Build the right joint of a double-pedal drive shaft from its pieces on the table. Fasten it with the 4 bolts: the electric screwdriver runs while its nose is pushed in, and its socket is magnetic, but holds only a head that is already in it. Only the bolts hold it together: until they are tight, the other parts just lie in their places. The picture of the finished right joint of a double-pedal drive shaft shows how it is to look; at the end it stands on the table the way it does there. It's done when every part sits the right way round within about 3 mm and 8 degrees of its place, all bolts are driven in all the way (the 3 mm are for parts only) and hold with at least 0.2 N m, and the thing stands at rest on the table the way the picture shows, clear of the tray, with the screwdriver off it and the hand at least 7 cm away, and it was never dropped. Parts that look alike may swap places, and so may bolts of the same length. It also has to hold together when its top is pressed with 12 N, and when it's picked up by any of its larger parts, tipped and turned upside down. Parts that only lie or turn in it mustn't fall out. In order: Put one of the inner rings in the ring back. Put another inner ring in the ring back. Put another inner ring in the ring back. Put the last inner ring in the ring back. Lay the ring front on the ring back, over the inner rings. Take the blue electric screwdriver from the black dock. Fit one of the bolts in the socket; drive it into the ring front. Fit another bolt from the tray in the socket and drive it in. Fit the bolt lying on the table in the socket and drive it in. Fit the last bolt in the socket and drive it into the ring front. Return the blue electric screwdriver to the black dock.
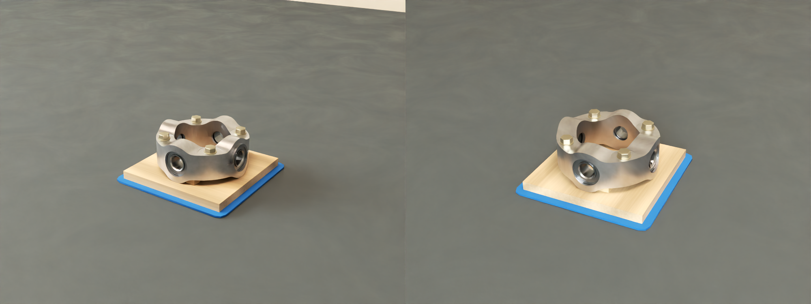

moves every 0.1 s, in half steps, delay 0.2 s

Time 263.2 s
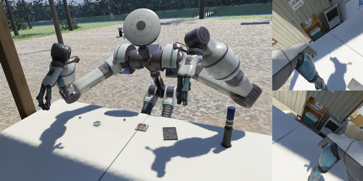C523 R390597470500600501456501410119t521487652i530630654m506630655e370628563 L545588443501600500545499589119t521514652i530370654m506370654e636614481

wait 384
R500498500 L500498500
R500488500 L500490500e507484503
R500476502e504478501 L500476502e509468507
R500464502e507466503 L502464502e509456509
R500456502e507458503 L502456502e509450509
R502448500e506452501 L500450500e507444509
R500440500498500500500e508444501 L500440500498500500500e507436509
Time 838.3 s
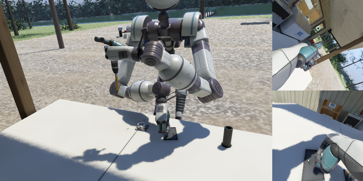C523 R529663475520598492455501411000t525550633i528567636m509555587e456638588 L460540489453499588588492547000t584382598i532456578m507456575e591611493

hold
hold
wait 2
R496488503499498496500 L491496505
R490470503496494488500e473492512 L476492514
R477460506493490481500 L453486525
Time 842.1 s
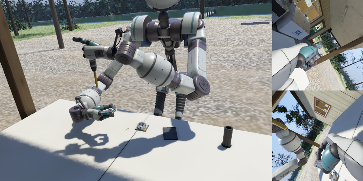C523 R459623489594486530531500405000t525550633i528566635m509555587e426626608 L431540504453499588588492547000t584382598i532456578m507456575e572605491

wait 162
R500500502500502498500 L502500500498498498500
R500500502502510498500 L514512502498494498500
R498500502503520495500 L529526504498490500500
R499498504505526495500e499514559 L545544505498486500500
R499496506505524495500 L555556504498482500500
R501498504504516497500 L559568505498482502500
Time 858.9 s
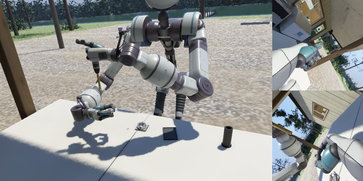C523 R459623489597484518519501402000t525550633i528566635m509555587e426628615 L436546504447500585584492553000t584382598i532456578m507456575e581609493

L555574504498484502500m500496494
L537570503500490500500
R498500498500500498500 L517560504
R498500500 L503546504e518516513
L496532501
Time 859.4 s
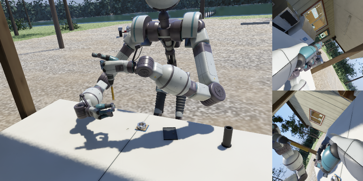C523 R459623489598482511512503401000t525550633i528566635m509555587e427629620 L447564505437499577577493563000t584382598i532456578m507456575e599622501

L498516500
L500504500498500498500
hold
hold
R500500500
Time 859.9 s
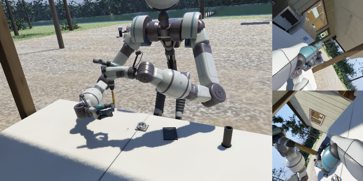C523 R459623489598482511512503401000t525550633i528566635m509555587e427629620 L447568505437499577577493563000t584382598i532456578m507456575e600623503

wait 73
L500502502
L501504504
L501504504
L500502502
L500502502
hold
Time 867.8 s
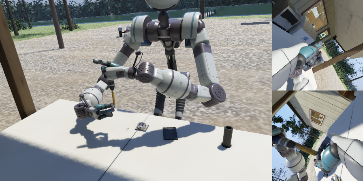C523 R459623489598482511512503401000t525550633i528566635m509555587e427629620 L447569505437499578577493563000t584382598i532456578m507456575e601624503

hold
hold
L500500498
hold
L502500500
hold
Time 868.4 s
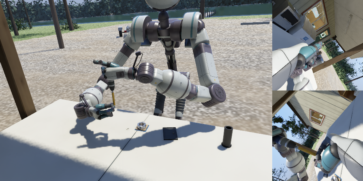C523 R459623489598482511512503401000t525550633i528566635m509555587e427629620 L447570505437499578577493563000t584382598i532456578m507456575e601624503

L502500502
L500500502
hold
hold
L498500500
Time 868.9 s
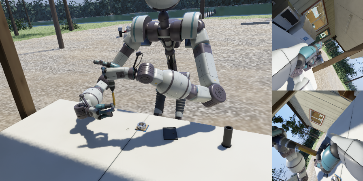C523 R459623489598482511512503401000t525550633i528566635m509555587e427629620 L447570505437499578577493563000t584382598i532456578m507456575e601624503

hold
L500500500
L502500500
hold
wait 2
L500500500
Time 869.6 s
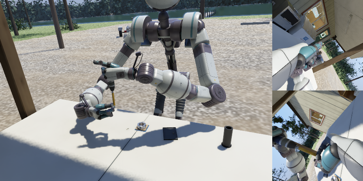C523 R459623489598482511512503401000t525550633i528566635m509555587e427629620 L447570505437499578577493563000t584382598i532456578m507456575e601624503

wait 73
Rt500501500
Rt500499500i500501500
hold
Rt500498500i500502500
Rt500498500
Rt500495500i499505500
Rt500495500i499507500m500500503
hold
Ri500502500
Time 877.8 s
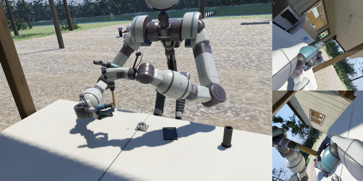C523 R459623489598482511512503401000t525546633i527571635m509555587e427629620 L447570505437499578577493563000t584382598i532456578m507456574e601624503

Rt500499500m500500503
Rm500500503
L500492500
L502474502
L511468504498504498500
L534490511498506498500
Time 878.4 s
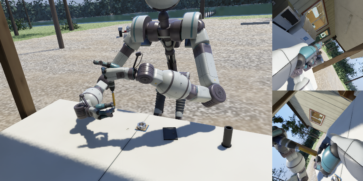C523 R459623489598482511512503401001t524543633i527574635m509554592e427629620 L447569505437499578577493563000t584382598i532456578m507456574e600623503

R494504499499500504500 L555520514500506500500
R479510497500502510500 L565546515500508500500
R462504502499504518500 L563556517498510500500
R446492518496506529500 L560564519498510498500
R440478529495508537500 L558566522500512498500
